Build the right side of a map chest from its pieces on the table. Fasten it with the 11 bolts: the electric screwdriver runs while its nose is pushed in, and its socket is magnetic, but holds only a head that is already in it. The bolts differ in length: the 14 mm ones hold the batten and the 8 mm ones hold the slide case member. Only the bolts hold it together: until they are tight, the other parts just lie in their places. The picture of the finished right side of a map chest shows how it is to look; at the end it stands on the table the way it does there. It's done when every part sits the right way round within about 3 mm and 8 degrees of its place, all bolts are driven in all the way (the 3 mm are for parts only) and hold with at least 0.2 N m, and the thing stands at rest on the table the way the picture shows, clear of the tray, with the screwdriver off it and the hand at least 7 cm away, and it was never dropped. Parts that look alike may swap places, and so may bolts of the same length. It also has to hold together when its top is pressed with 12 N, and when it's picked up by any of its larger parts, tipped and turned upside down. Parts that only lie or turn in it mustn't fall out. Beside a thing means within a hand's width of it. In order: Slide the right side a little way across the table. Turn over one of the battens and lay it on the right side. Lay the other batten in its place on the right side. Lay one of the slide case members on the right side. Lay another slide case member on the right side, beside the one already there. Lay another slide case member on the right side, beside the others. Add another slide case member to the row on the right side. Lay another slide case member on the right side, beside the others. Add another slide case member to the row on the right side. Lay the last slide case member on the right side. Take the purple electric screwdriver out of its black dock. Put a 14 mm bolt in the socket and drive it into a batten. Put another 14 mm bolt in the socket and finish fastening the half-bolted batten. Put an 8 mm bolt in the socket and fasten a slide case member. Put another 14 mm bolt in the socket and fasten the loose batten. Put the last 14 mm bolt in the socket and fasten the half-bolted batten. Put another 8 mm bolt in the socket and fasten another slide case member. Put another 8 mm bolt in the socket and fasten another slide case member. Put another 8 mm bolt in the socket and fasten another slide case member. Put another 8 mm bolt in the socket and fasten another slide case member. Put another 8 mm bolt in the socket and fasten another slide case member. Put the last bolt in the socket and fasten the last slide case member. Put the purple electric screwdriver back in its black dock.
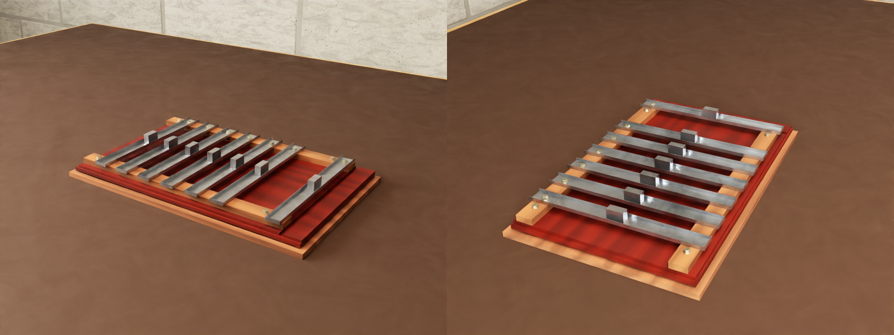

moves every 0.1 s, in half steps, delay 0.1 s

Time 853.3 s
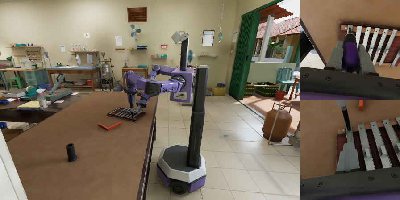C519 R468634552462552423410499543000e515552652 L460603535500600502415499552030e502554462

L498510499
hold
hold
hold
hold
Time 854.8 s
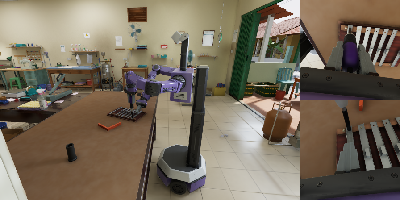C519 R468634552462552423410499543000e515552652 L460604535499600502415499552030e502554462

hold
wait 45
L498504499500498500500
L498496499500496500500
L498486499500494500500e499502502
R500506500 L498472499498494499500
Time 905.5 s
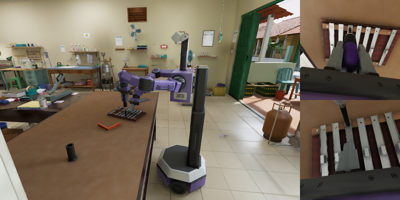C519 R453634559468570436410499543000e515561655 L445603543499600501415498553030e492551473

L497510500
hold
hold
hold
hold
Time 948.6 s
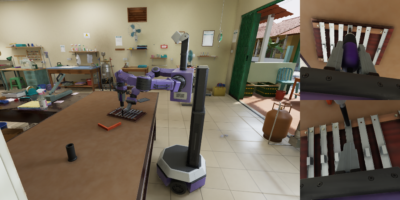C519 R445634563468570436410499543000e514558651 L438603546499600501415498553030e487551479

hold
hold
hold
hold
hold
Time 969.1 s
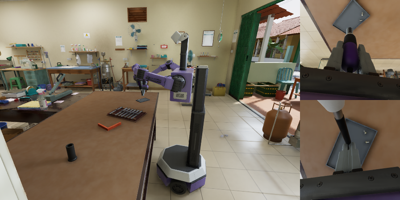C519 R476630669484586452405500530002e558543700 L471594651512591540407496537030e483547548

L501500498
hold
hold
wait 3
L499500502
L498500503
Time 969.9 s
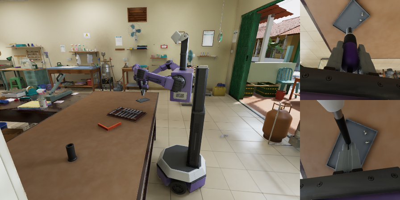C519 R476630669484586452405500530002e558543700 L471594651512591540407496536030e483546547

hold
L498500503
R501496498
hold
L502502501
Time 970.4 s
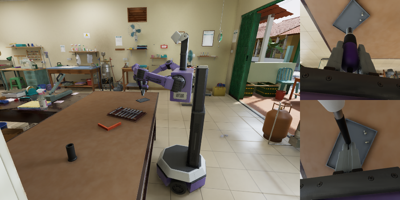C519 R476630669484586452405499530002e558543700 L470594651513591540407497537030e483547548

L503502500e495508494
hold
hold
hold
hold
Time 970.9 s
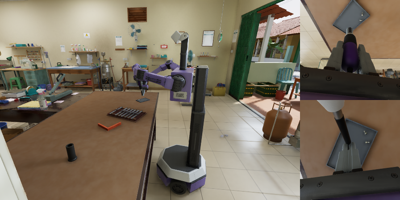C519 R476630669484586452405500530002e558542700 L471594651512591540407496536030e483548547

hold
L499500502502500501500
L500500500504510505500
L500500500506526512500
L502500501507538518500
L500500503507542520500
L500498503506532515500
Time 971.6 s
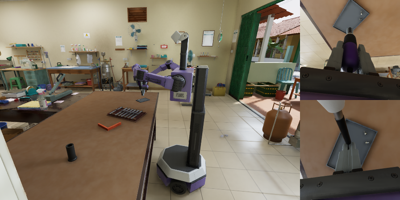C519 R476630669484586452405500530002e558542700 L471594651512591541412491547030e483548547

hold
hold
hold
L502500501502500501500
hold
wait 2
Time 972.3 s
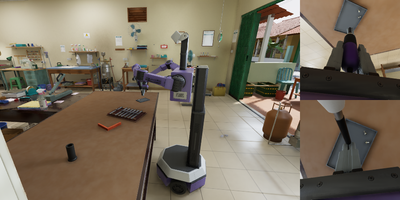C519 R476630669484586452405499530002e558542700 L471594651512591540421485559030e483549547

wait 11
R500498497499500502514
R500498497499500502510
L502498501503500500500
R502500501
L500494497
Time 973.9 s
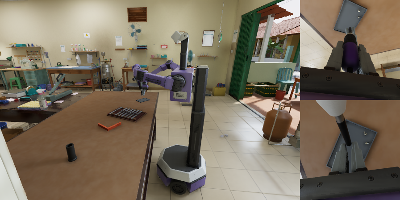C519 R476630669484586451405499530012e558542700 L471594651512590541421484559030e482549547

L498490496
L497484490
R502502501 L494478481
R500502497 L488474466497500500500
R492500481 L478476443494498501500e487488458
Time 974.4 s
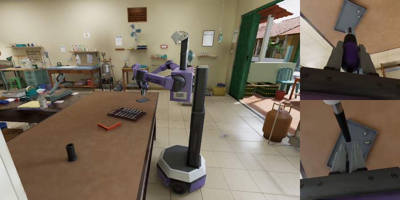C519 R476630669484586451405499530012e558542700 L470592649512590541421484559030e482548546

R483498457497502500500 L467482417490498503500
R471496423494504501500e466494482 L458492396489496504500
R461494393493504502500 L453496379486498505500
R453494374492504504500 L450498374485496504500e485488411
R448494363492504504488 L448498370484496505500
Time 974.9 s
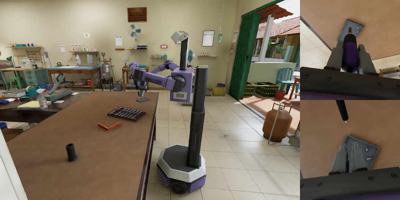C519 R470629653482584449405499532012e551542696 L462589628509594534420487558030e478544529

R449494361489506504500 L447502372484496505500
R451496360489506504500e432500451 L448504370484496505500e498496413
R452494358489506504500 L448504373485496504500
R449494359491506506500e432512444 L447504372485496504500
R447494357491506506500 L448506370483496502500
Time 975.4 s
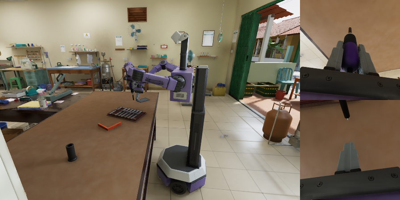C519 R460629627479580444406500535000e539542688 L452590604505597524418490557030e478543514

R448496360491506506500 L451508370483496502500
R447496362491506506500 L452508371482496504500e513502430
R445498363489506504500e438532426 L449508371484496505500
R445496363489506504500 L448508370484496505500
R447496365489508504500 L447508372483496502500
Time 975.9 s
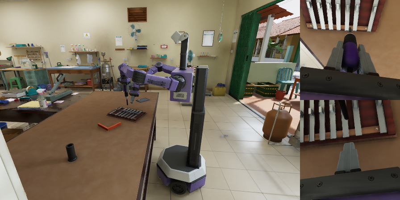C519 R449628598474576440408500539000e525546674 L441592576502599513417494555030e480544498

R450498367491506506500 L451510380483496502500
R454502375492506507500 L457514395486496502500e514510458
R461510395494506505500 L468522420490496503500
R469516421 L478528446493496502500
R481520456 L492528471
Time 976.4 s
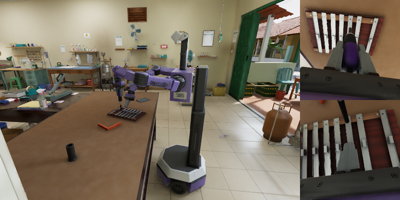C519 R439629572470572437409500542000e515553655 L432595554500600503415498553030e484545488

R490520480 L498522489497500500500
R496512495 L501512498
R498506499499500502500 L502506501
hold
R500500500
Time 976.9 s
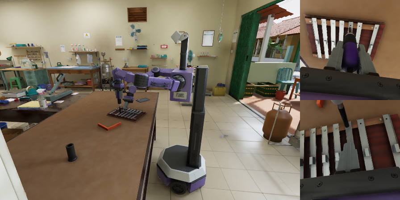C519 R437632567469571437410499543000e514557649 L431599552500600502415499553030e484547486

hold
hold
hold
hold
hold
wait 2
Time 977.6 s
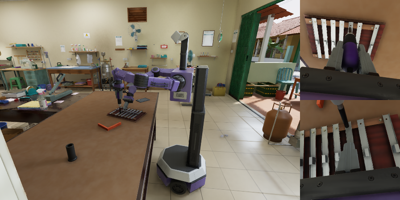C519 R437632567469571436410499543000e514558650 L431600552500600502415499553030e484547486

hold
hold
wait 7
L498498499
R500502500 L496498492
R501504498 L492498487
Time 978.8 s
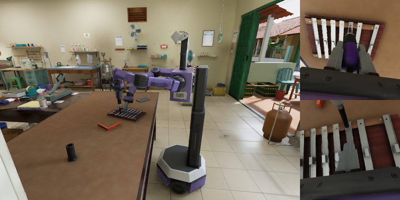C519 R437632567469571436410499543000e514558650 L431600552500600502415499553030e484547486

R501506498 L494500488
R501506498 L495502494
L498504499
R500502500 L499506502
L500506503
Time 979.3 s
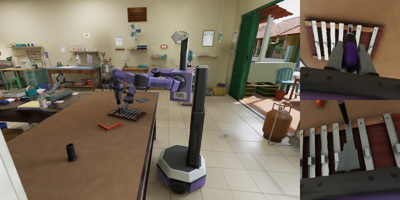C519 R437633567469571436410499543000e514559649 L430600550500600502415499553030e484548485

L502506501
L502504501
L502504501
hold
L500500500
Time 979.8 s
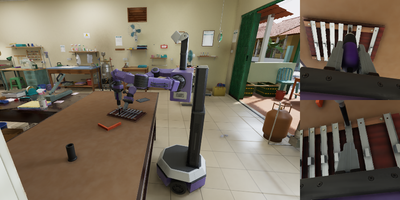C519 R437633567469571436410499543000e514559649 L430602550500600502415499553030e484548485

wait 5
L500500500
L500502500
L500504500
L500508500
L500512500
